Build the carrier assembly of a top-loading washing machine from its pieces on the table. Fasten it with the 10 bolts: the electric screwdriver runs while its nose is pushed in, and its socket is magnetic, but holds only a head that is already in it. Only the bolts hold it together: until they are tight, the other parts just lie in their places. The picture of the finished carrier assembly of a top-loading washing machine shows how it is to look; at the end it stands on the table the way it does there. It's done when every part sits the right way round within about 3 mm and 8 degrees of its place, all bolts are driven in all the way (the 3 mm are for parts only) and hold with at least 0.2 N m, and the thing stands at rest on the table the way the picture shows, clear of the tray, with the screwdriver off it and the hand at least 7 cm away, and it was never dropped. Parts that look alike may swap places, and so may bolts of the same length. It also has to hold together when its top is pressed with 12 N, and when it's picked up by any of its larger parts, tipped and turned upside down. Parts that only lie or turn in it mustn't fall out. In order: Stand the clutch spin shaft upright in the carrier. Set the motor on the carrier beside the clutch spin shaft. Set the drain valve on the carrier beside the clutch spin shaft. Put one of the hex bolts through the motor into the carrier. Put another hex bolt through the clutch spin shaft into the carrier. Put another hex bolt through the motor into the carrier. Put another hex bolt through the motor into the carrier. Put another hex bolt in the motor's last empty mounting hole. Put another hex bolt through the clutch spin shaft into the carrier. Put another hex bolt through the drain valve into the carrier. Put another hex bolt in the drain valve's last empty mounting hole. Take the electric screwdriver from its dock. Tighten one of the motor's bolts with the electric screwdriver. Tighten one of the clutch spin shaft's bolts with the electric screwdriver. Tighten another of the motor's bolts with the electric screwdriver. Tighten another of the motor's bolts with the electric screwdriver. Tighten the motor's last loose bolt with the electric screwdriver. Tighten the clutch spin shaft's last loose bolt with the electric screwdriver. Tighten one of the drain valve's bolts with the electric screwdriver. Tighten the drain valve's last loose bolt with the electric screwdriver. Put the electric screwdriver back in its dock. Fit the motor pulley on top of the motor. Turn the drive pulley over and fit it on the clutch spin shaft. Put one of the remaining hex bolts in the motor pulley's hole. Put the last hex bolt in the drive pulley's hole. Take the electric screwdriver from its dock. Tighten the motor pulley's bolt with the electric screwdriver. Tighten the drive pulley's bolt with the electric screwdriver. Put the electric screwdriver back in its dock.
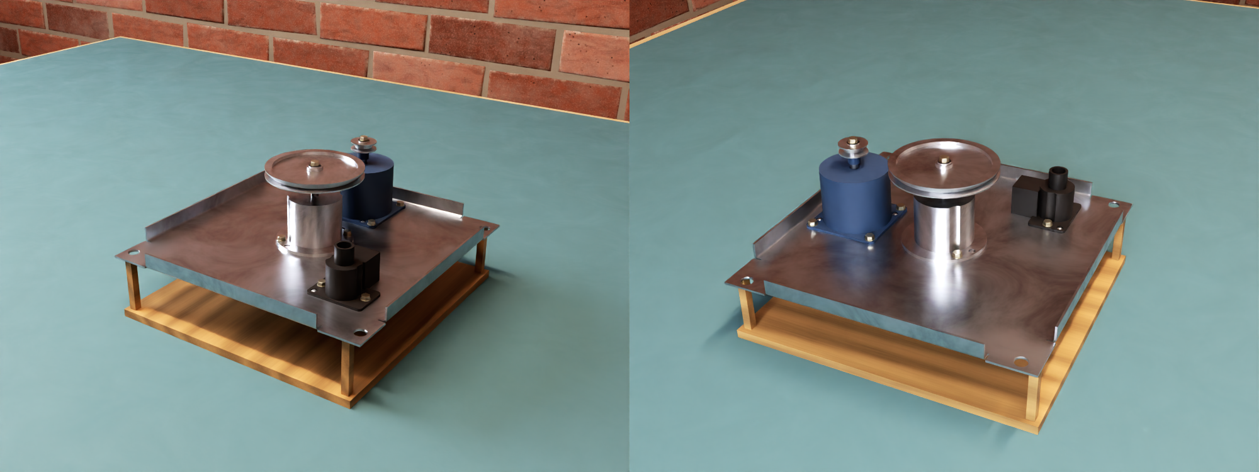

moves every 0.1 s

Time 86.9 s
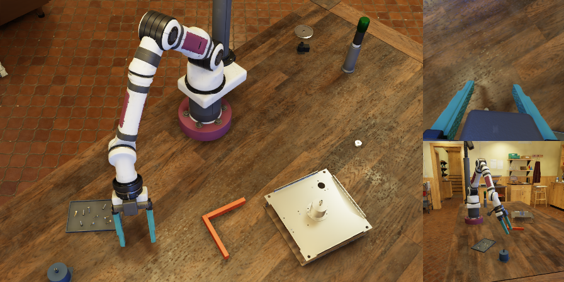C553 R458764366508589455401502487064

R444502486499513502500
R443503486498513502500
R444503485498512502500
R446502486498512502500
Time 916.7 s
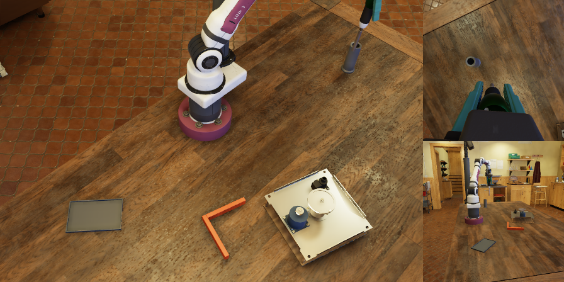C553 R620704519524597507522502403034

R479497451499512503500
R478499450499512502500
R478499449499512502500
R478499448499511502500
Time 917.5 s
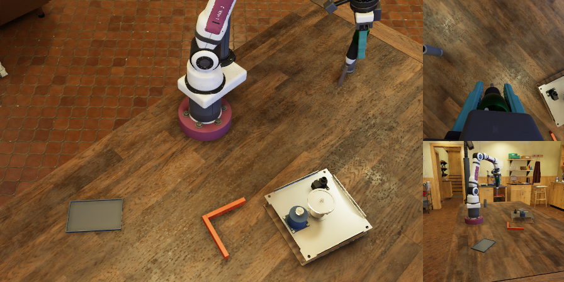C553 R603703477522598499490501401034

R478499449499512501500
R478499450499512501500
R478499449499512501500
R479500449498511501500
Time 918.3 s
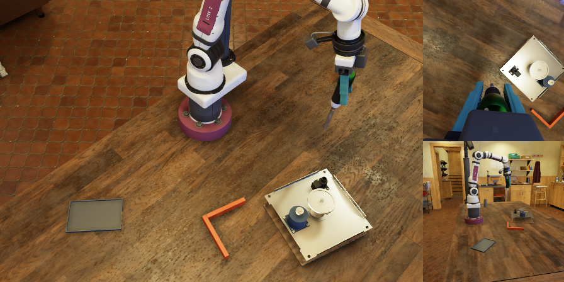C553 R587703437520598492460501408034

R480501449498512500500
R480501450498512500500
R479502450499512500500
R479505451499512500500
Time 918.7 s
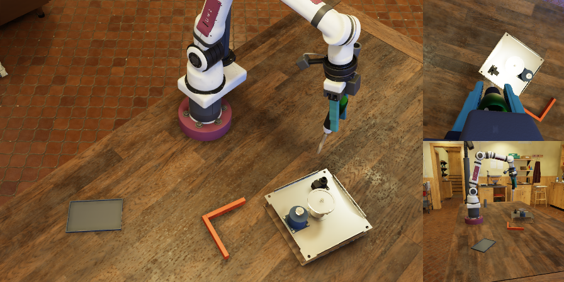C553 R578704414519597488444501417034

R480509452498511500500
R480513453498511499500
R480516454498511499500
R483517460498510499500
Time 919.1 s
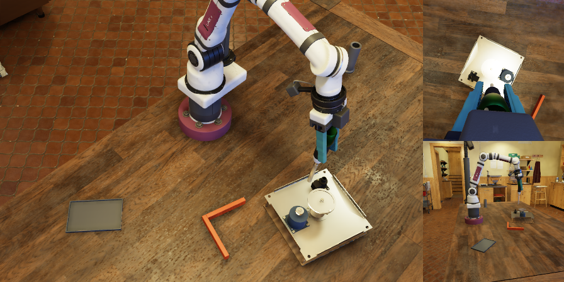C553 R570709395518597484432501427034

R486517466499509500500
R489515475499506500500
R492512483499504500500
R495509491
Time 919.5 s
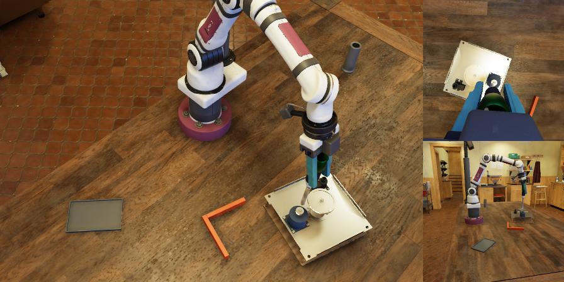C553 R566716384517597481425500434034

R498505496
R500503499
hold
hold
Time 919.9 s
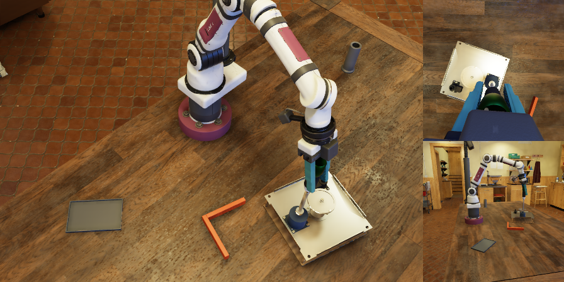C553 R565717383517597481425500434034

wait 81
R500500500
R500501500
R500502499
hold
R500501500
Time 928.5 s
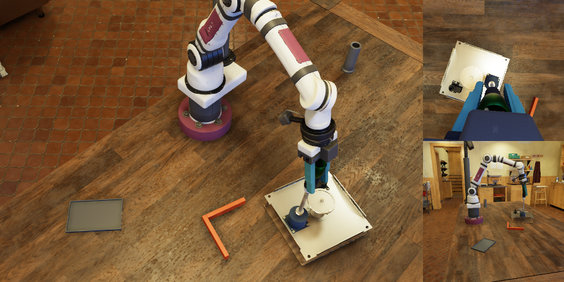C553 R565718382517597481425500434034

R500502500
R500503500
R500503500
R500503500
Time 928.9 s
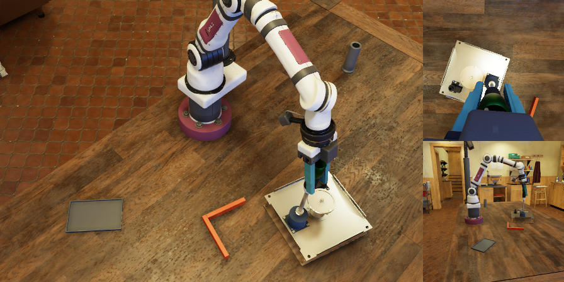C553 R565719382517597481425500434034

R500503500
R500504500
hold
hold
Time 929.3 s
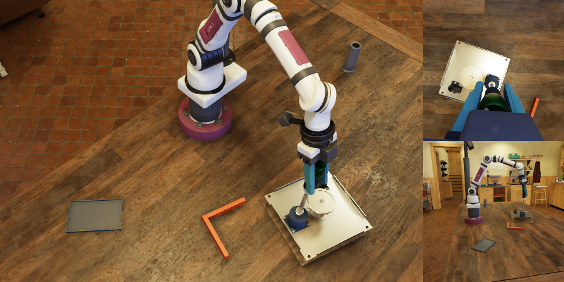C553 R565719382517597481425500434034

R499503500
hold
R500503500
R500503500
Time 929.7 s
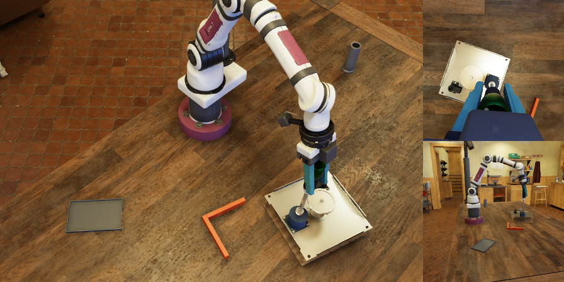C553 R565720382517597481425500434034

R500504500
hold
R500504500
hold
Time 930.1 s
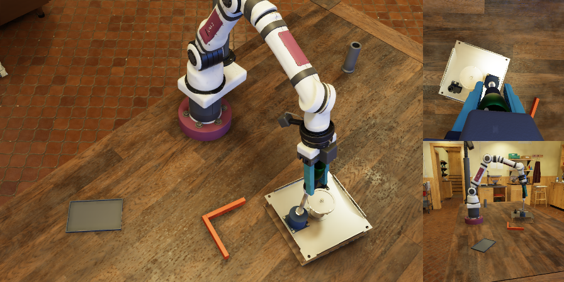C553 R565720382517597481425500434034

hold
hold
hold
hold
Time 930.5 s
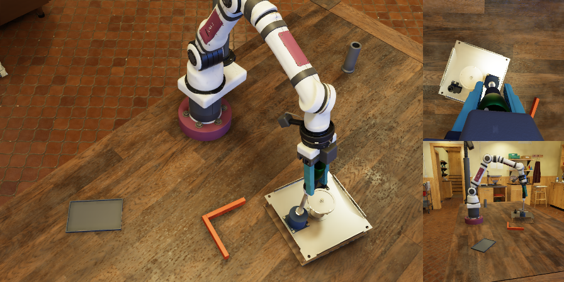C553 R565720382517597481425500434034

hold
hold
R500503500
hold
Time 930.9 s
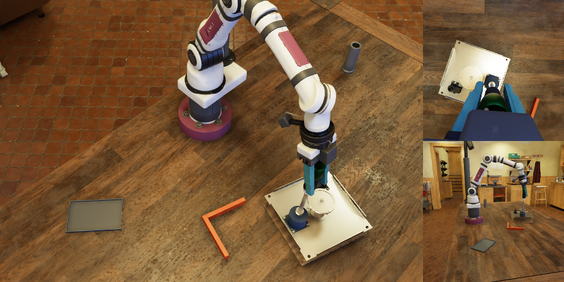C553 R565720382517597481425500434034

R500503500
R500504500
hold
hold
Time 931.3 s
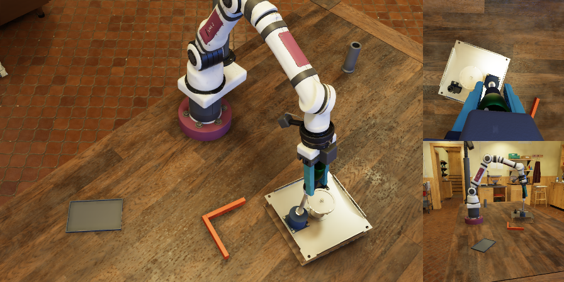C553 R565721382517597481425500434034

R500503501
R500504501
hold
hold
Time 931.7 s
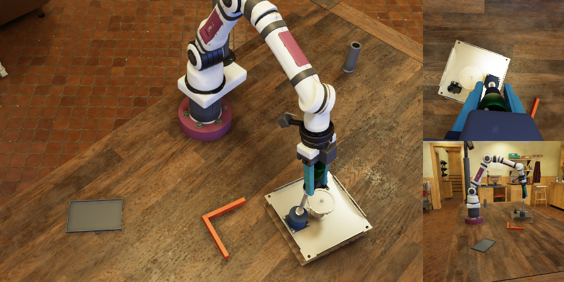C553 R565721383517597481425500434034

hold
R500504500
hold
R500504500
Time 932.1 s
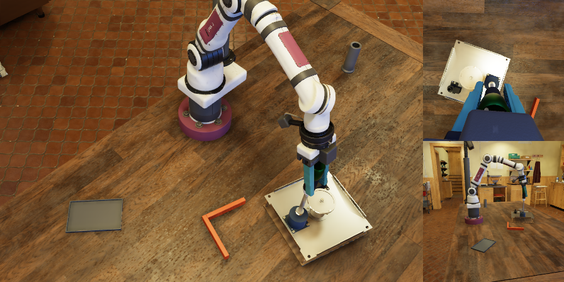C553 R565721383517597481425500434034

hold
hold
R500504501
hold
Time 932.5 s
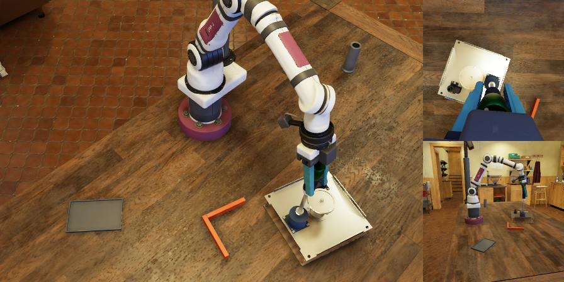C553 R565721383517597481425500434034

R500504500
hold
hold
hold
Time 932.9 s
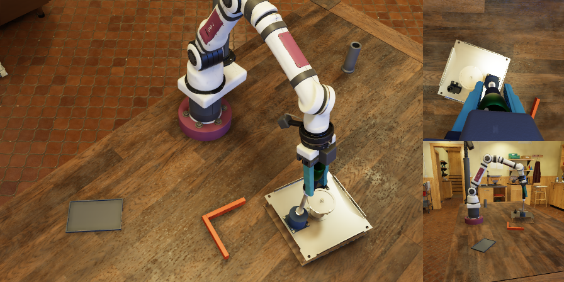C553 R565721383517597481425500434034

R500504500500501500500
hold
hold
R500504500
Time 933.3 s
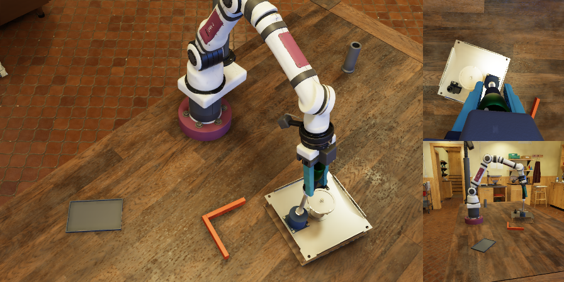C553 R565721383517597481425500434034

hold
hold
hold
hold
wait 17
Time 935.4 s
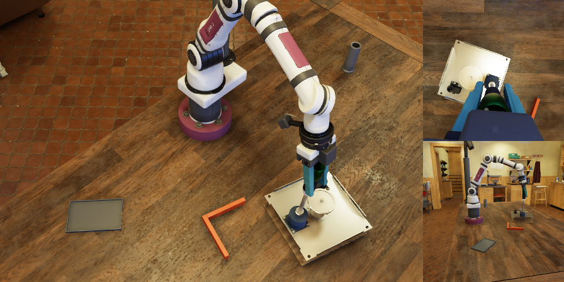C553 R565721383517597481425500434034

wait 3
R500503500
R501500500
R501497500
R502494501
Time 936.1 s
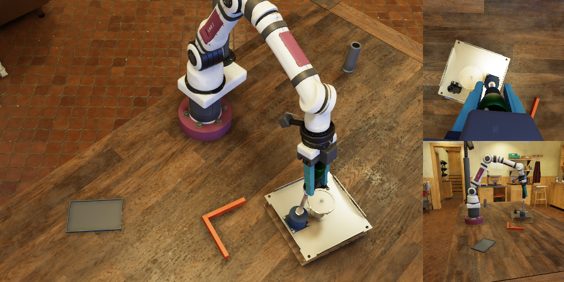C553 R565720383516597481425500434034

R507491504
R513486508
R519487510
R523490512500500499500
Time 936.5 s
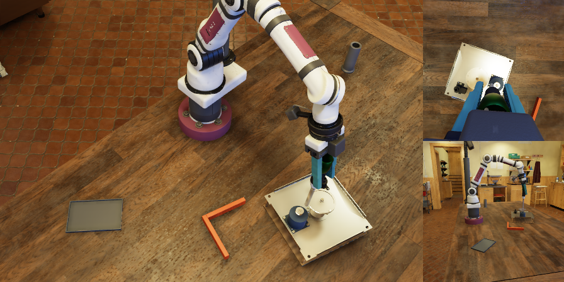C553 R570716385517597480424500434034

R524496512
R522500511
R516502508
R510503505
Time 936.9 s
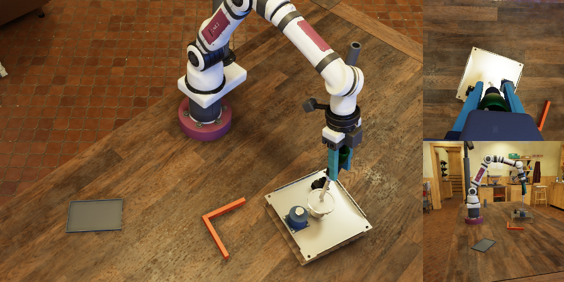C553 R579716390517597480424500434034

R505503502
R501503501
hold
R500500500
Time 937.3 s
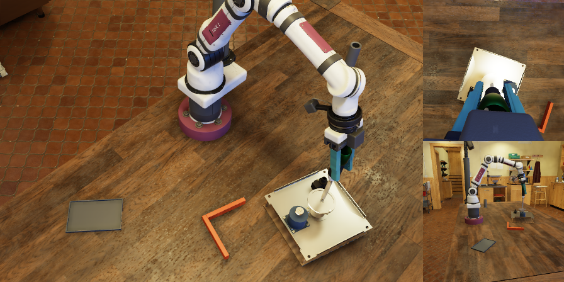C553 R580717390517597480425500434034

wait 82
R500500500
R500502500
R500503501
R500502501
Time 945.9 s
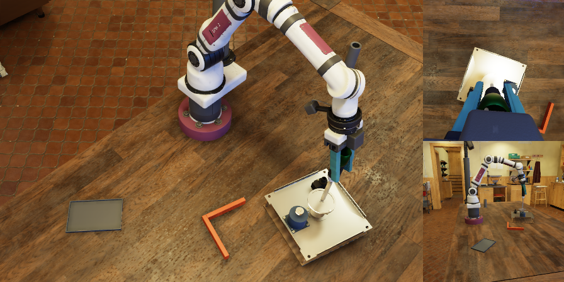C553 R580718390517597480425500434034

R499501500
R499502499
R500503500
R500504500
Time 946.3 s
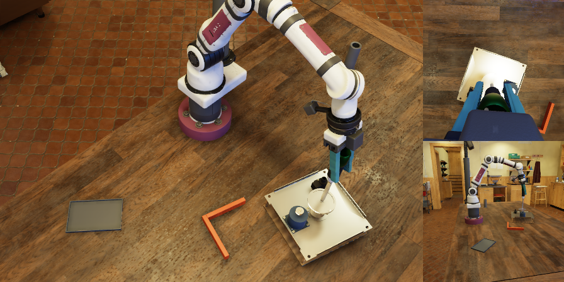C553 R580719390517597480425500434034

R500504500
hold
R500504500
hold
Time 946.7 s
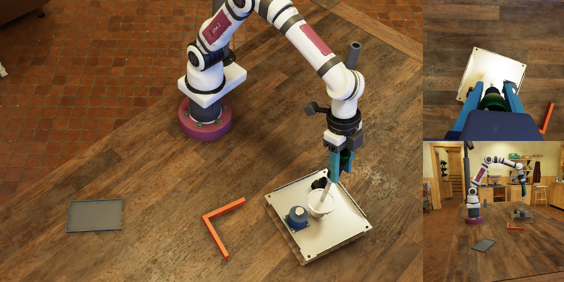C553 R580719390517597481425500434034

R501504500
hold
hold
R500504501
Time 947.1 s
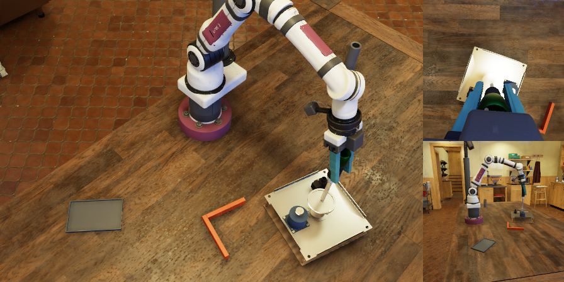C553 R580719390517597480425500434034

hold
R499505501
hold
hold
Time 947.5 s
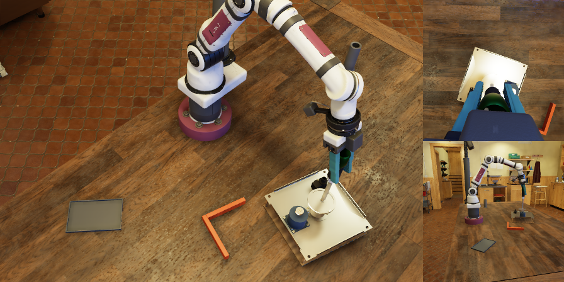C553 R580720390518596481425501434034

hold
hold
hold
R500505499
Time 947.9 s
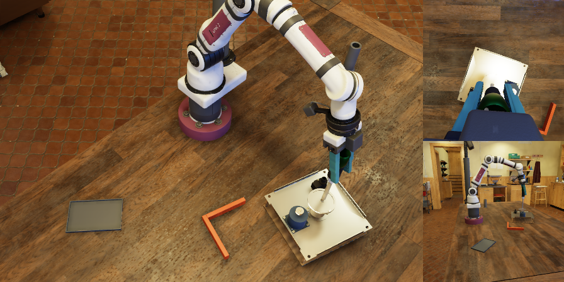C553 R580720390519596481425501434034

hold
hold
hold
R501506500
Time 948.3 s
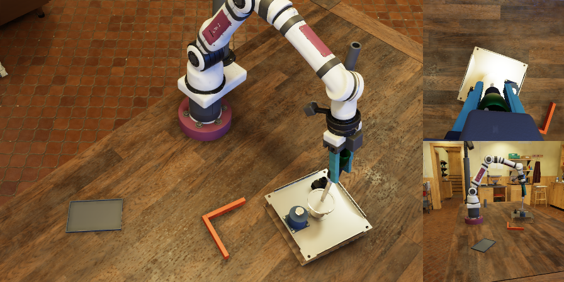C553 R580720390519596481425502434034

hold
hold
hold
hold
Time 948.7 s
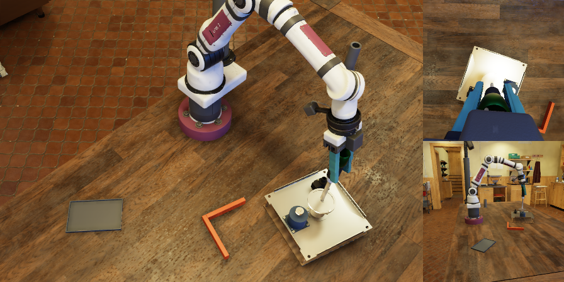C553 R580720391517597481425501434034

hold
R499507499
hold
R500499500500500500500
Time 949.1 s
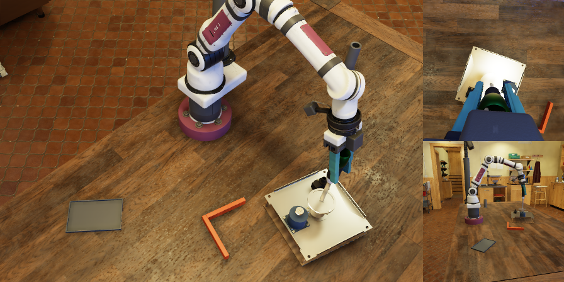C553 R580720390516597480425499434034

R501499499500500499500
hold
hold
hold
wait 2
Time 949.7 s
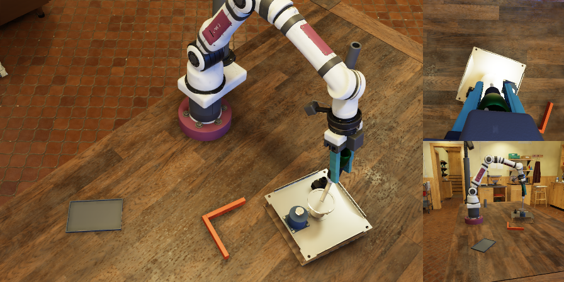C553 R580719390517597480425499434034

hold
hold
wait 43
R500502500
hold
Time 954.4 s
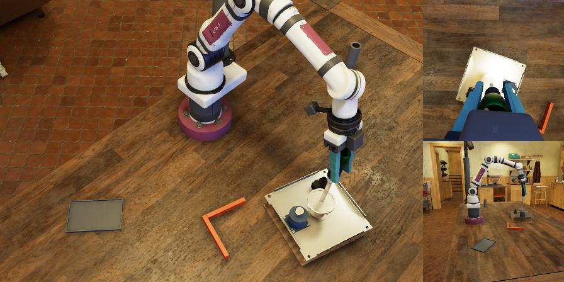C553 R580719390517597480425500434034

hold
hold
hold
hold
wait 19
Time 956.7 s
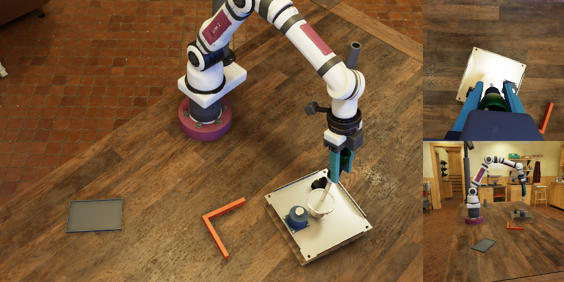C553 R580719390517597480425500434034

hold
hold
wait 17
R500502501
R501502501501500500500
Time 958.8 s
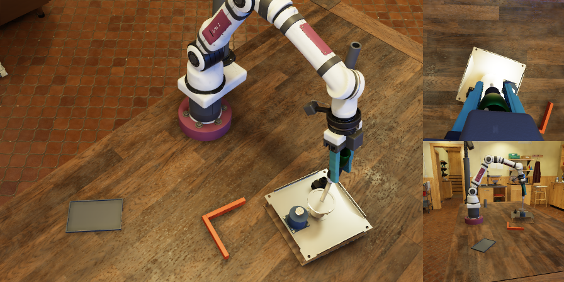C553 R580719390517596480425499434034

R501501500
R500500500
R500499501500500499500
R500498501
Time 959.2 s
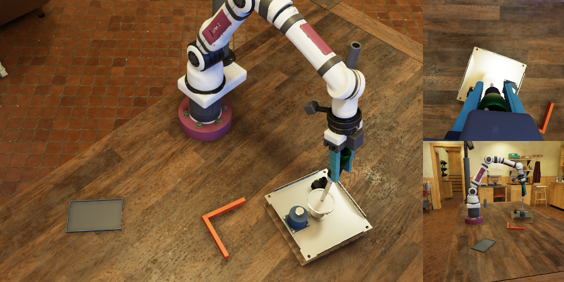C553 R580719390517597480425500434034

R500497500
hold
hold
R500499500
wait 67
R500500500
R500501500
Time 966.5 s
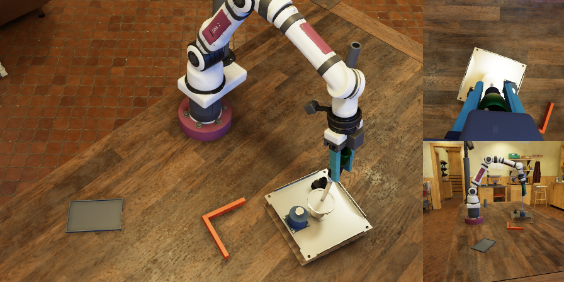C553 R580718390517597481425500434034

R500502500
R499502501
R500501500
R500502500
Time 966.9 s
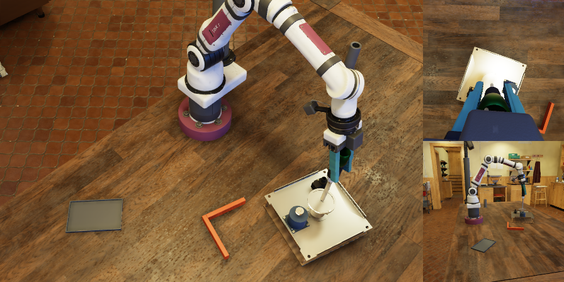C553 R580719390517596480425500434034

R500503500
hold
R500502500
hold
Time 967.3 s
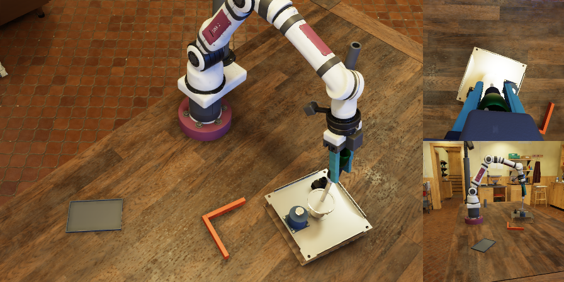C553 R580719390517596480425500434034

R500502500
hold
R501503500
R500503500
R500503500
hold
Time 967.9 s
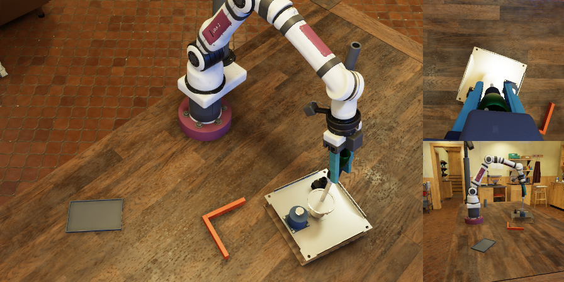C553 R580720390517597480425500434034

hold
R500503500
R500504500
hold
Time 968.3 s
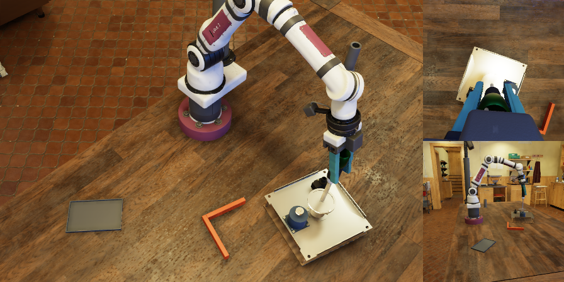C553 R580720390517597480425500434034

hold
hold
R500503501
hold
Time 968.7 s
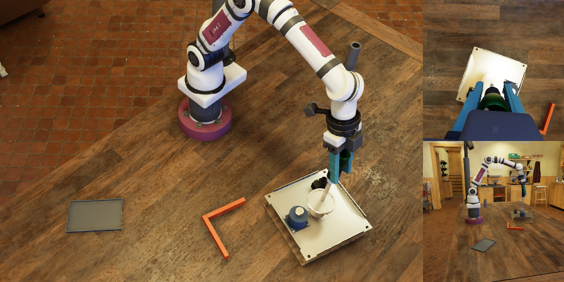C553 R580720390517597480425500434034

R500503500
hold
R500504500
hold
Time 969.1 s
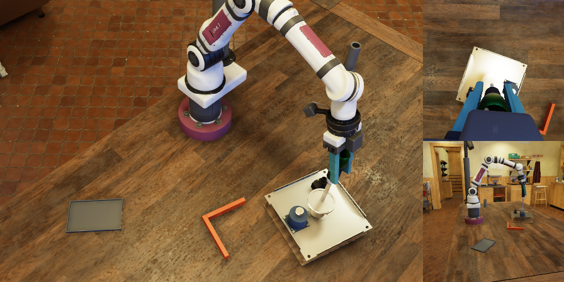C553 R580720390517597480425500434034

R501503500
R501503500
R500504500
R500504500
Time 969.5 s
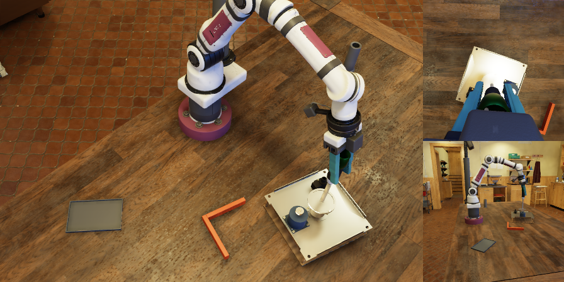C553 R580721390517597480425500434034

hold
hold
hold
hold
